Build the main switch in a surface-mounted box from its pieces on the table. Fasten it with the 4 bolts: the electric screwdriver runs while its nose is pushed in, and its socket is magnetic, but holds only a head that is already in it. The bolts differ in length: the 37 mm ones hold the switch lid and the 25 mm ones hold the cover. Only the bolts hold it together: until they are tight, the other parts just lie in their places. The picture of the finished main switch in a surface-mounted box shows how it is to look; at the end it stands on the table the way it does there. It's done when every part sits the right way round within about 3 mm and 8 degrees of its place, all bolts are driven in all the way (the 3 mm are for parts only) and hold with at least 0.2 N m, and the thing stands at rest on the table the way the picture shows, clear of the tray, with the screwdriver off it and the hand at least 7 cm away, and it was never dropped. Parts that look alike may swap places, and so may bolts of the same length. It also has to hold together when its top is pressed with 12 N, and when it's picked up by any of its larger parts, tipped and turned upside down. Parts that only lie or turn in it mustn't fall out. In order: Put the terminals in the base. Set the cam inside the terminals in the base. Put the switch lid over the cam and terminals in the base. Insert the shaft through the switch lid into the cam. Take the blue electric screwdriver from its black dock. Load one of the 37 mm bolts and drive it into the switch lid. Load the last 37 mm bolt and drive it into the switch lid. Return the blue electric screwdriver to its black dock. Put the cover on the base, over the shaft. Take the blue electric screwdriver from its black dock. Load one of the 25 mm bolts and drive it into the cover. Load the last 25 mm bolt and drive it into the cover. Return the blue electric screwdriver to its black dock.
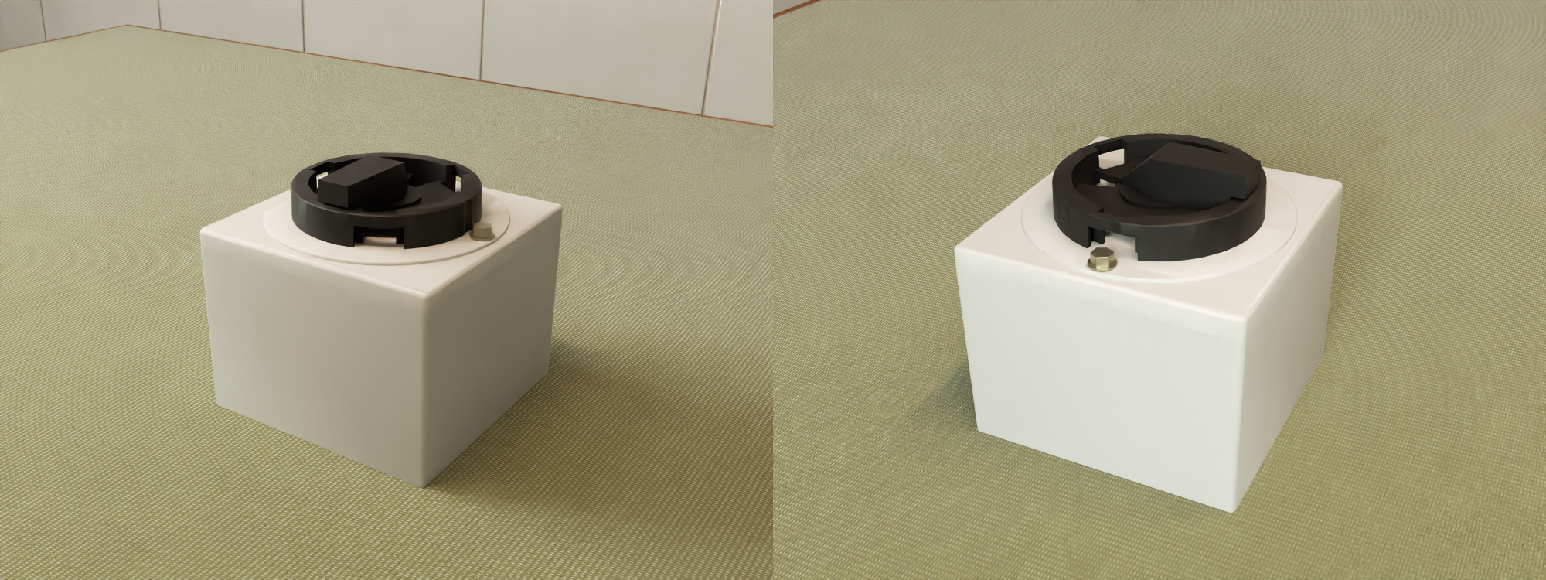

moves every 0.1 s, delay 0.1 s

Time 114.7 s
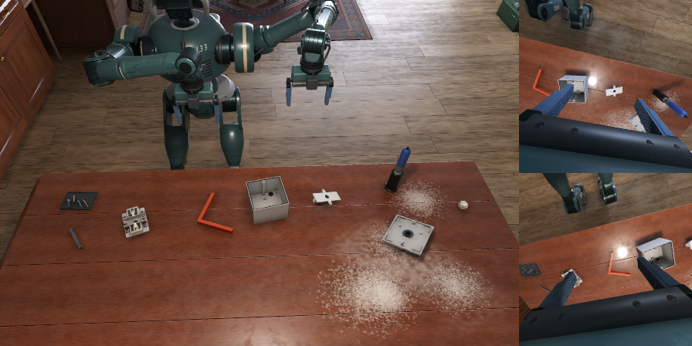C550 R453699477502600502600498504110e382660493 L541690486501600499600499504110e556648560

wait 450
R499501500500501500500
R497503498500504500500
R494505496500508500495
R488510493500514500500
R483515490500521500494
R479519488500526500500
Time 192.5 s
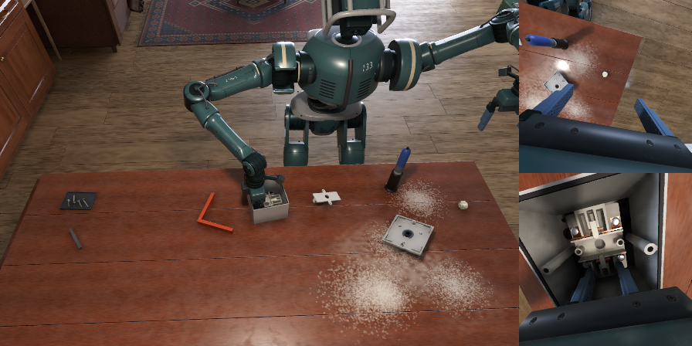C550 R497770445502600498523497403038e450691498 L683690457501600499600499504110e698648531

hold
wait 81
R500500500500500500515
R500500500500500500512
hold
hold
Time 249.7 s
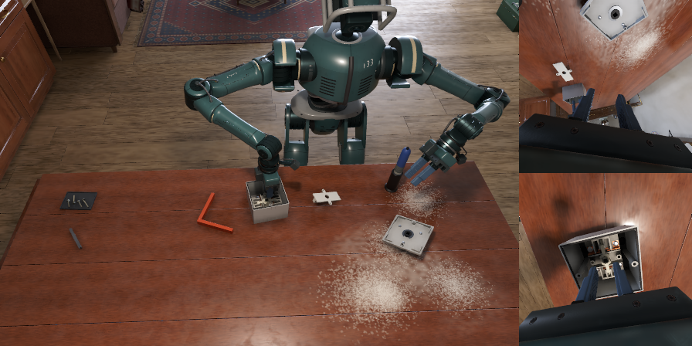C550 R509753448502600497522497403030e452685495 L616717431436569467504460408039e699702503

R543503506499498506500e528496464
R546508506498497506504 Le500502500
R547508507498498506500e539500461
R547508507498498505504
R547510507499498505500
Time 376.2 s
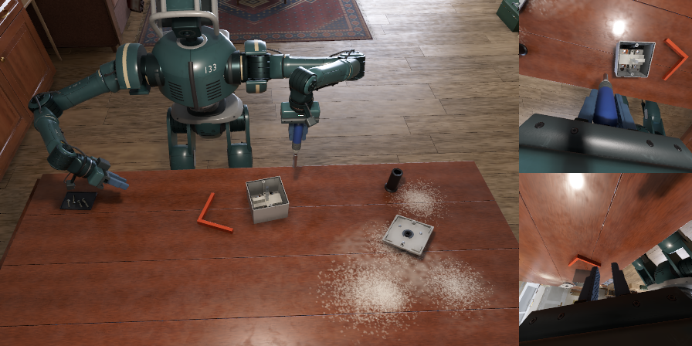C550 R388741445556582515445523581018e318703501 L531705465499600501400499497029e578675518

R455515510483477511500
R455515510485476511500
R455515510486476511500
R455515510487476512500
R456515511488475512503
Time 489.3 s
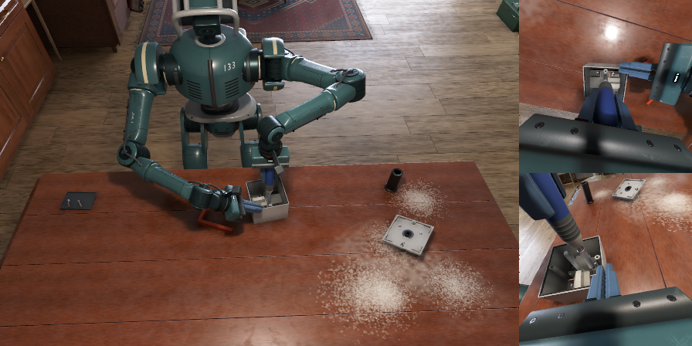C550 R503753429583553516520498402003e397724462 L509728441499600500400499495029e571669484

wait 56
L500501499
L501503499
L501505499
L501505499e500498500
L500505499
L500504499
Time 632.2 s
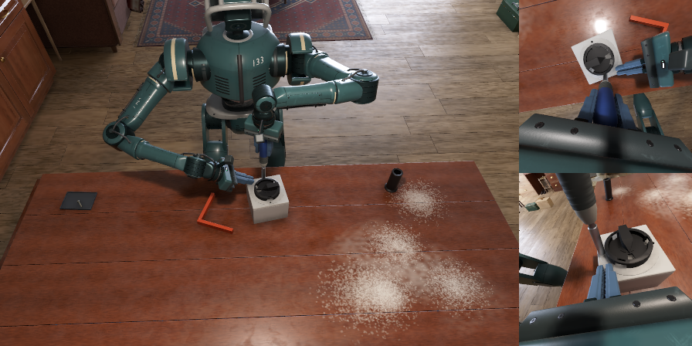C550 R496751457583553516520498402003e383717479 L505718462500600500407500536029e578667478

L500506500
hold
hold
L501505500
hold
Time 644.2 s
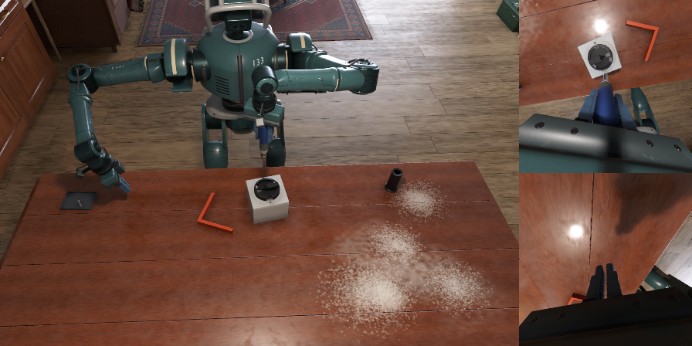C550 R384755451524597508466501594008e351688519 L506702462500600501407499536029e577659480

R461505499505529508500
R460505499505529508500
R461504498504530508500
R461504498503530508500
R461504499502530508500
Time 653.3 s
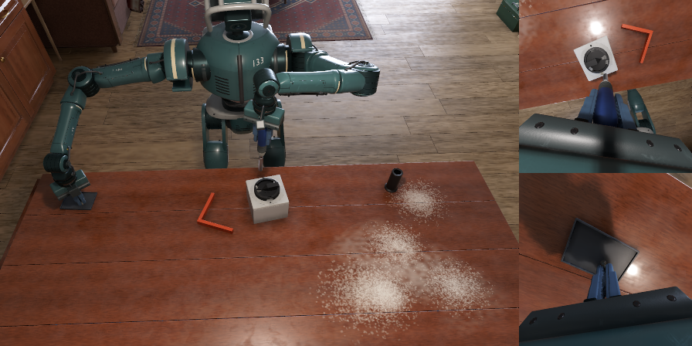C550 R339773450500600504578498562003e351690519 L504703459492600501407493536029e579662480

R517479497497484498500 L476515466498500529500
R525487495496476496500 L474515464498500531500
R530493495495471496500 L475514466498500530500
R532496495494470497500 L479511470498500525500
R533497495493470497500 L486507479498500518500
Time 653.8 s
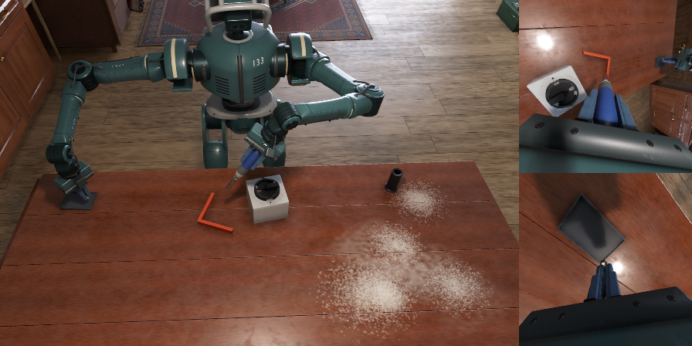C550 R350763448504600499552499585003e350687523 L491712441444583497423449537029e585682480

R532497494492469497500 L492504488498500511500
R531496494492470498500 L497501496499500505500
R532496494492470499500
R531496494491470499500
R532496494490470499500
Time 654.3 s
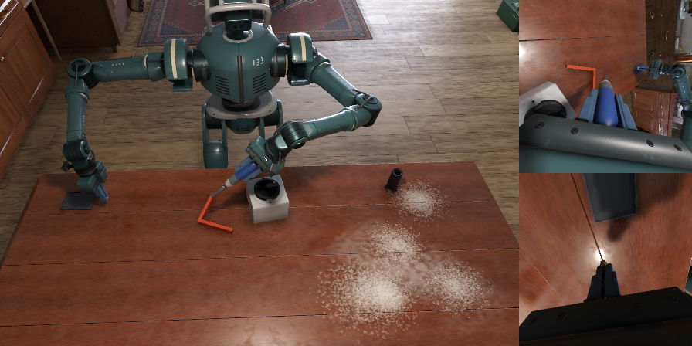C550 R368761445511599489497511599003e350686524 L487714435430571495433436539029e586690480

R532496495489470500500
R532497495489470501500 L500499500
R531497494489471502500
R532496494488471502500
R531496494487472503500
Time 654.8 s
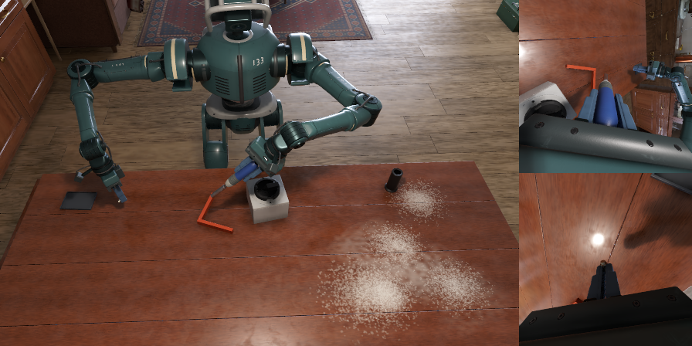C550 R385759442520596479444529577003e350686524 L487714435430571496433436539029e586690480

R531496494487472503500
R531496494486472504500
R530496494486472504500
R532495495486473505500
R533495494485473505500
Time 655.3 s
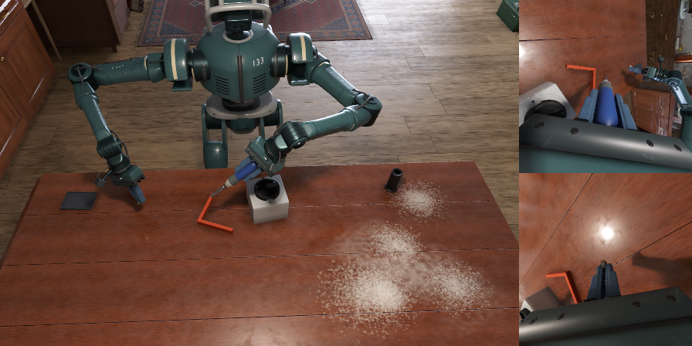C550 R402757439528590468412538528003e351688521 L487714435430571496433437539029e585690480

R531496494484474506500
R531496494483474506500
R532496495483474507500e503503488
R532496495483474507500
R532496494482475508500
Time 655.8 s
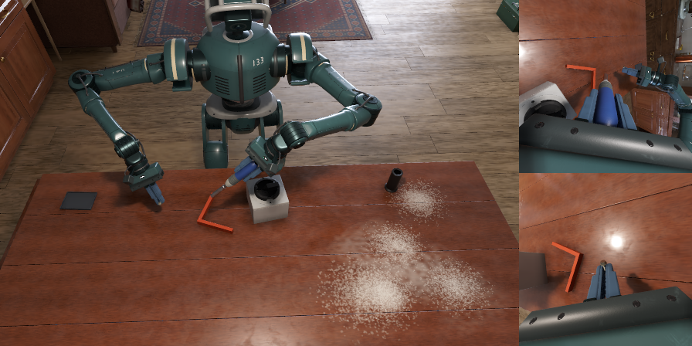C550 R420755436537583458408526470003e352691515 L487714435430571496433437539029e585689480

R532496494482476508500
R532495494482477508500
R531495494481477509500
R531496495481477510500e507506483
R531496495481478510500
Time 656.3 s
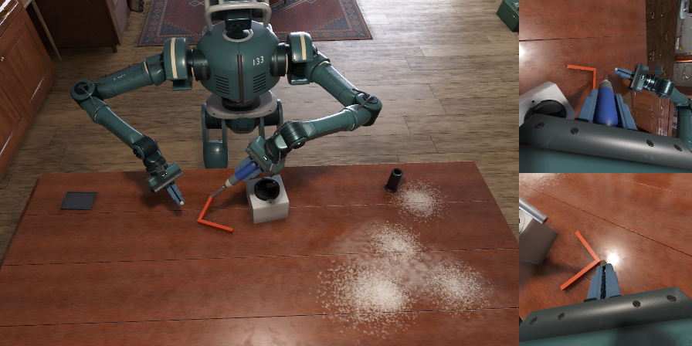C550 R438752433547573450431495428003e355696507 L487714435430571496433437539029e586689480

R531494495480480510500
R529492497483483508500
R527488498488488506500
R522486499494494503500
R515488500498498501500
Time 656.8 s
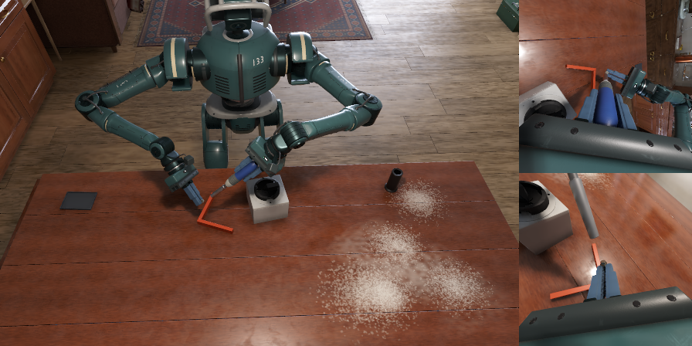C550 R454748431554564445463460416003e361700497 L487714435430571495433437539029e586689480

R509491500
hold
R501499500
R500499501
hold
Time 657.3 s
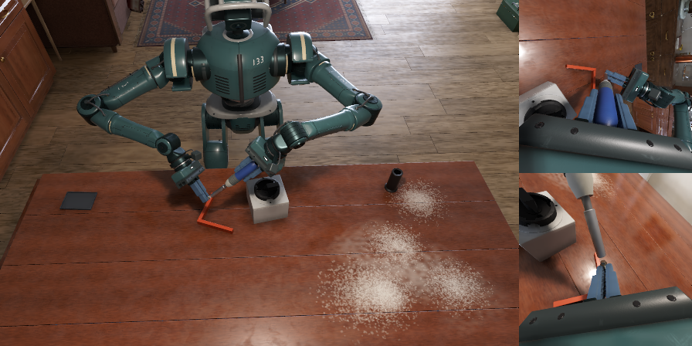C550 R459744431554564445465458416003e363700494 L487714435430571496433436539029e586689480

hold
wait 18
R501500500
R503498499
R505497499500500499500
R505496499
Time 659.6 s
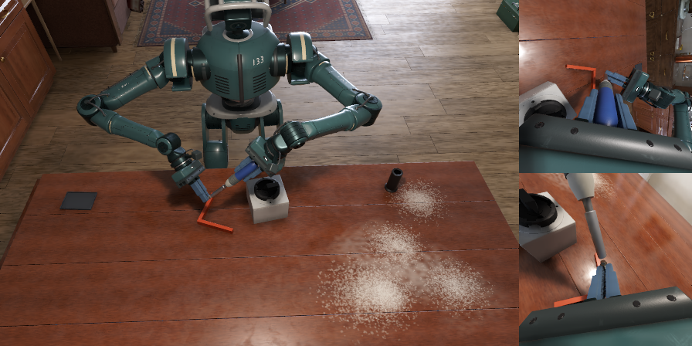C550 R459744431554563445465458416003e363701494 L487714435430571496433437539029e586689480

R504496500
R504496500
R505495501e502497495
R505494501
R506494501
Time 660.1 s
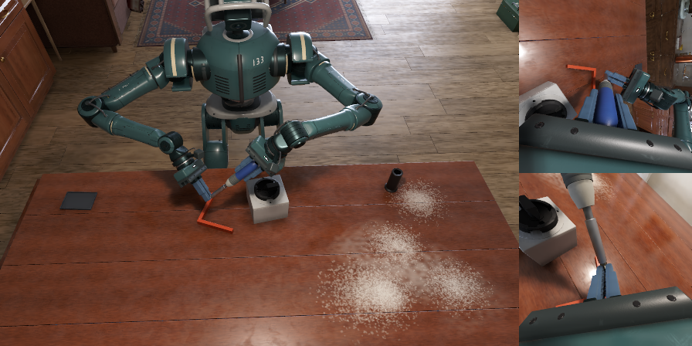C550 R461742430554564445464458417003e364700492 L488714435430571495433437539029e586689480

R507493501
R506493501
hold
hold
hold
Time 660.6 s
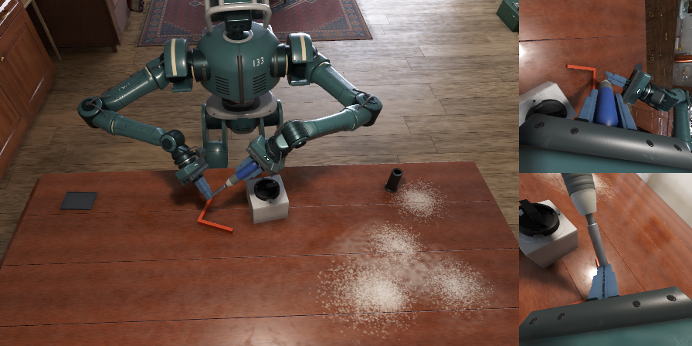C550 R463741431554564445464458417001e365700490 L488713435430571496433436539029e586690480

hold
R502498500
R501499500
R500500500
R500500501
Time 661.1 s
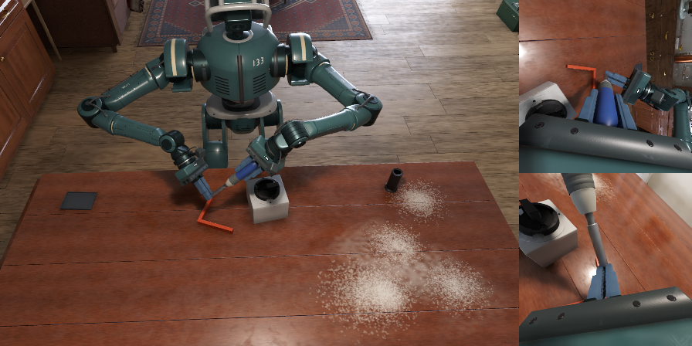C550 R462741431554564445464458416003e364700491 L488713435430571495433437539029e586690480

R500500501
hold
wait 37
R501499500499500500515
R501499500499500500510
hold
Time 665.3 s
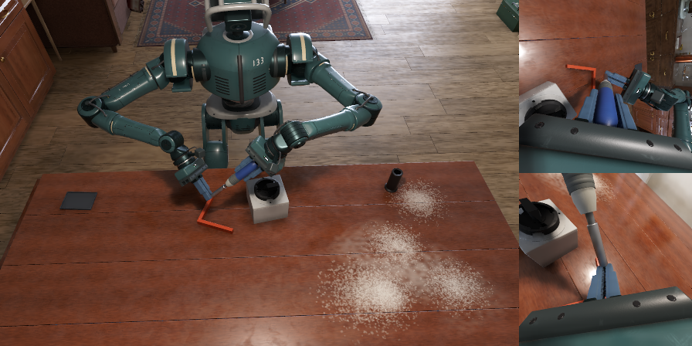C550 R462742431554563445464458417004e364700491 L487714435430571496433437539029e586690480

hold
R499499500
R497495503
R496492507501499500500 L501499500500500499500
R498490514503497500500 L504496500500500496500
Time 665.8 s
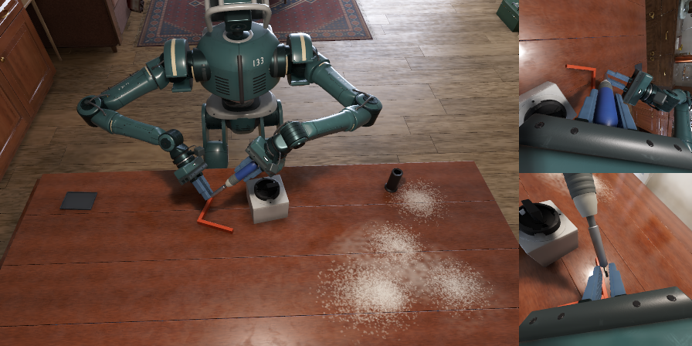C550 R461740432554563445464458417013e364700492 L487714435430571496433437539029e586690480

R506491519505493500496 L510493500501500491500
R525497524510486501500 L518488501501500483500
R542503527515480501496 L525484501501500476500
R548505528516479501500e529501463 L530480501502500472500
R548506529516478500500 L533478501503500469500e479456496
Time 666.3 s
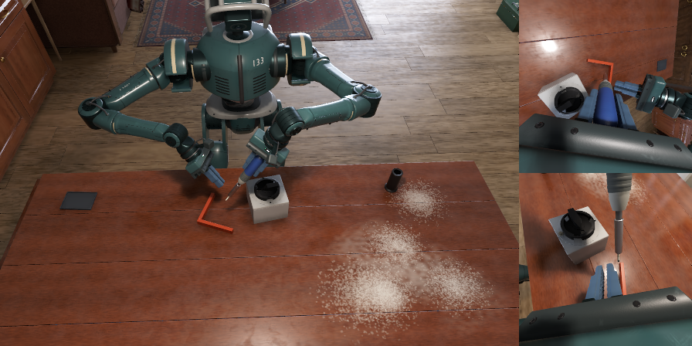C550 R474738444564572471486474404007e367698487 L496709435455589497417459538029e582679478

R547506528516478499500 L534478502502500469500
R542508524514481499500 L529485501501500473500
R529516517510487499500 L519504501501500483500
R516520510505493499503 L509518501501500492500
R506518504502497499503 L503519500
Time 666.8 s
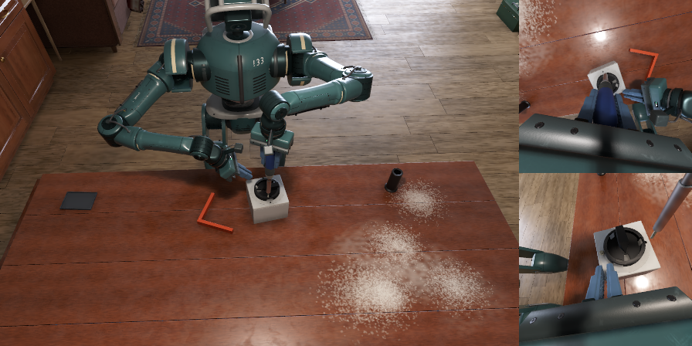C550 R494745457567573511519497402007e386702471 L511704436498600501407498537029e573663476

R501513501501499500497 L500512500500500499500
L500505500
R500501500
L500499501
hold
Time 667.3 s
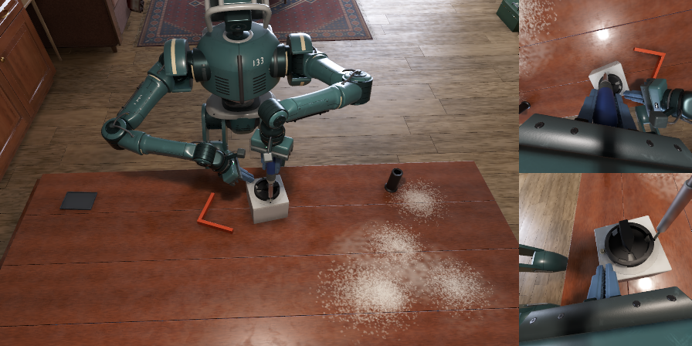C550 R495749458567573513521499402003e388706471 L511709436500600501407499537029e573665476

hold
hold
hold
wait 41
L500500499
L500502499
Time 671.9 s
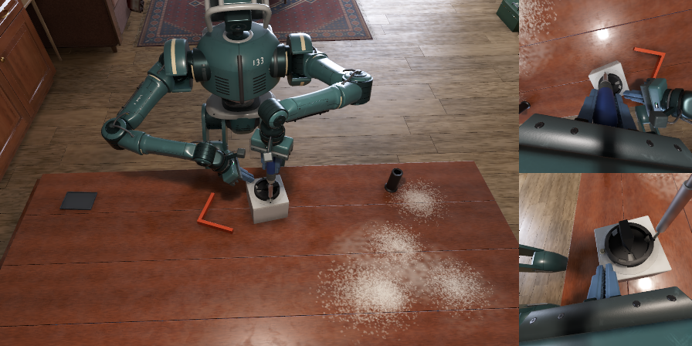C550 R495749457567573513521499402003e388706471 L511709436500600501407499537029e573665476

L501503499
L501503499
L501502500
L500502500
L500501500
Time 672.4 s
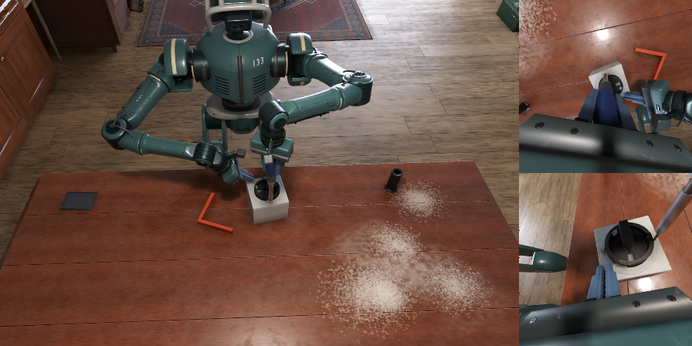C550 R495749457567573513521499402003e388706471 L511711436500600502407499537029e573666476

L500501500
hold
hold
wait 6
L500501500
L500503500
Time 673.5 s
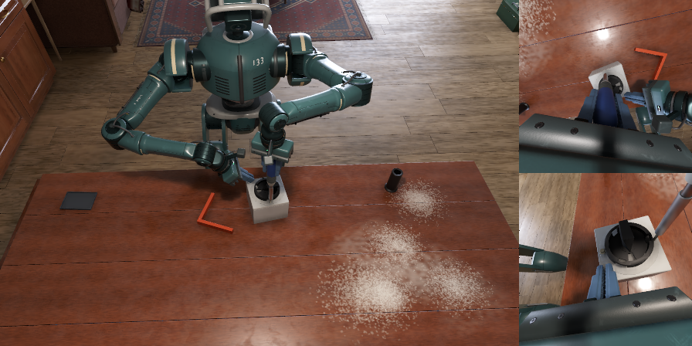C550 R495749457567573513521499402003e388706471 L511711436500600502407499537029e573666476

L500504500
L500504500
L500505500
L500505500
L500504500
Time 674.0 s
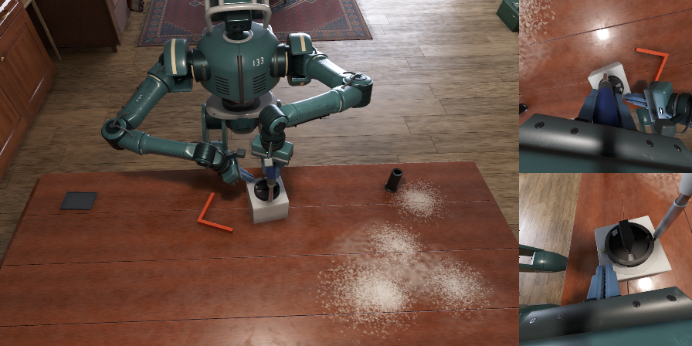C550 R495749457567573513521499402003e388706471 L511714436500600502407499537029e574668475

L500503500
hold
L500500500
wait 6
R500501500 L500500500
R500504500 L500502500
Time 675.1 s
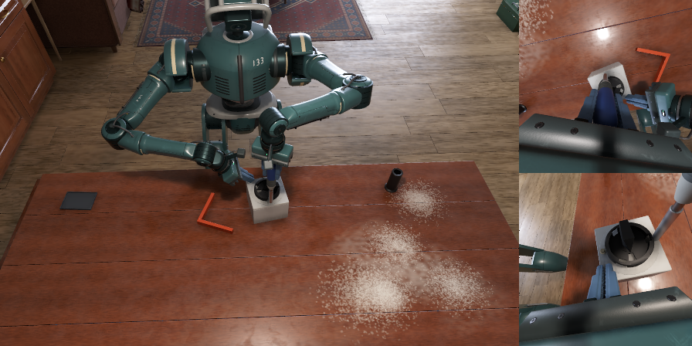C550 R495749458567573513521499402003e388706471 L511716436500600502407499537029e574668475

R501507500 L500504500
R501508499 L500506500
R500508499 L500508500
R500508499
R500511499
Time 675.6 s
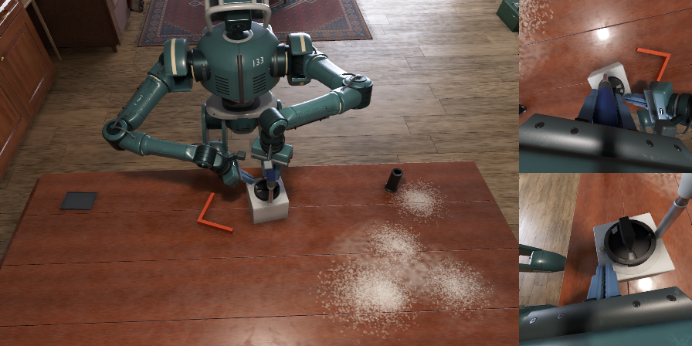C550 R496751458567573513521498402003e388707471 L511717436500600501407500537029e574669475

L501506499
hold
L501506499
hold
L500506499
